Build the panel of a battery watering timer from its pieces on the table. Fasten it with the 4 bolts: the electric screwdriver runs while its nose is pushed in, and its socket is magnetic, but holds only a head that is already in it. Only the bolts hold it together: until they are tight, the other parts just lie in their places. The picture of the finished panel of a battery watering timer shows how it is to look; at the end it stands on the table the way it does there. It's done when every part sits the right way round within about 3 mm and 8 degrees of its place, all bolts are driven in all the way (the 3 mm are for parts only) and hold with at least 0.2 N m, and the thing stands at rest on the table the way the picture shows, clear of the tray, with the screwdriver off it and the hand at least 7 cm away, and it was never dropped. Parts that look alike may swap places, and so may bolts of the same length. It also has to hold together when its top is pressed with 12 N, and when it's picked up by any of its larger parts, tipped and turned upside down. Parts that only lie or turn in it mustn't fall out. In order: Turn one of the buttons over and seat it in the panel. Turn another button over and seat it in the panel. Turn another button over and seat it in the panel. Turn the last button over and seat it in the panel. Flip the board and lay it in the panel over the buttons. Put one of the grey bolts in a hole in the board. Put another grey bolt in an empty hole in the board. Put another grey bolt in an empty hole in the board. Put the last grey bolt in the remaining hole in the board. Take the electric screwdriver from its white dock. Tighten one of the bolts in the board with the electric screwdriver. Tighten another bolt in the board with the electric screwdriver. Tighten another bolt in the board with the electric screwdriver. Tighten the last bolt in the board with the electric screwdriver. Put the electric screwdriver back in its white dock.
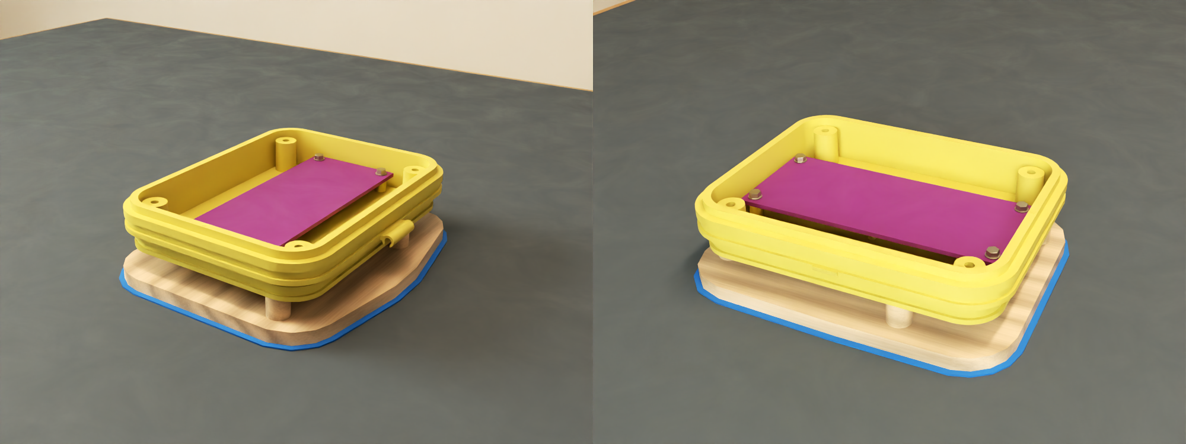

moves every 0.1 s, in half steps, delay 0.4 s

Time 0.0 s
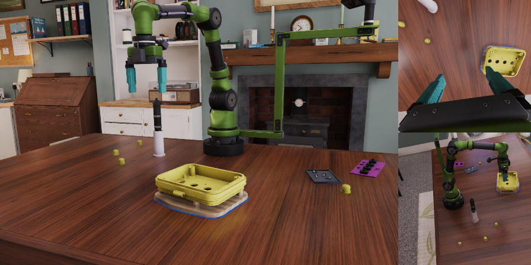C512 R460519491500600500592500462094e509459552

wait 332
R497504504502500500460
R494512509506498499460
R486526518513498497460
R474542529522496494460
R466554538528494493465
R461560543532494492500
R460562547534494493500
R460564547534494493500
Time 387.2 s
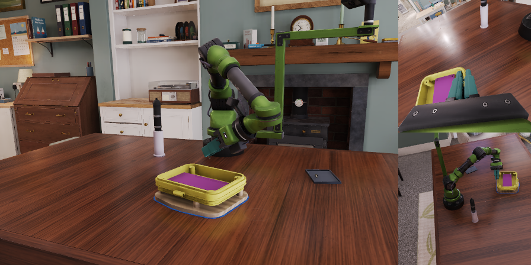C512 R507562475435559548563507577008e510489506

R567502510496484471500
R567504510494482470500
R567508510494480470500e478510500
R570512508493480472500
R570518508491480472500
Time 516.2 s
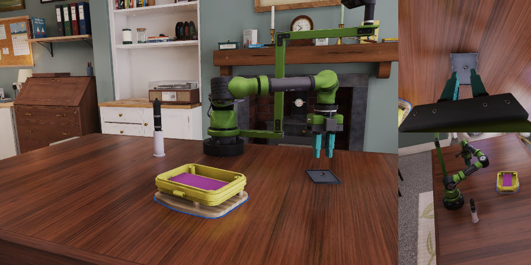C512 R595573490498600498600502499026e518519492

R504510503498536500500
R504510503498536500497e507518497
R504510503498536500500
R506510501498536500496
R504514501498534500500
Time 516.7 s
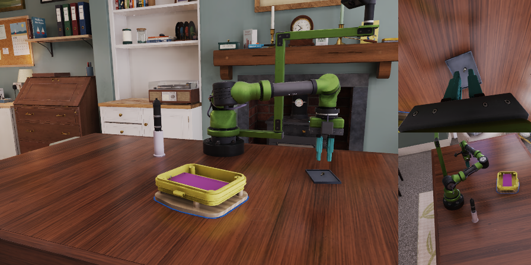C512 R596576490498600497594501465020e520523491

R504516501498530500500
R502514500498520500500
R500512500500512500500
R500510500500508500500
R500506500
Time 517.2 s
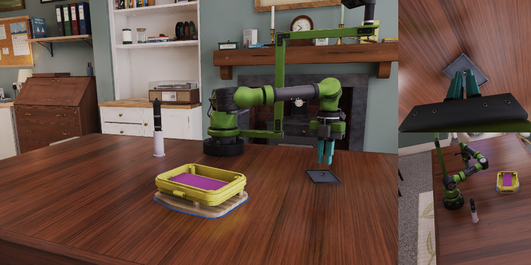C512 R597579490497600496577500436013e521527491

R500502500
hold
hold
hold
hold
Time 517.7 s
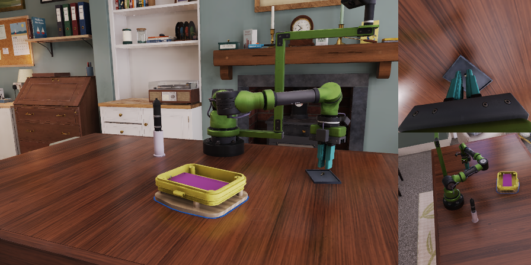C512 R597582490496600496570500429013e522529491

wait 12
R500502500
R502508500e500514500
R502516498
R502520498
R500518500500502500500
R500512502
R500508500
R500504500
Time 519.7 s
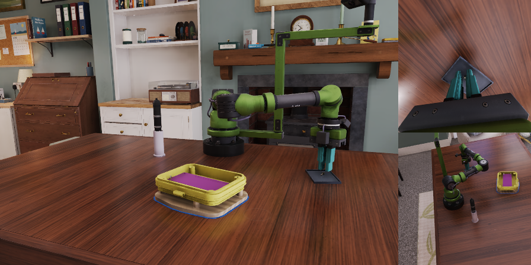C512 R597585490496600496570500429013e522531491

hold
hold
hold
hold
hold
hold
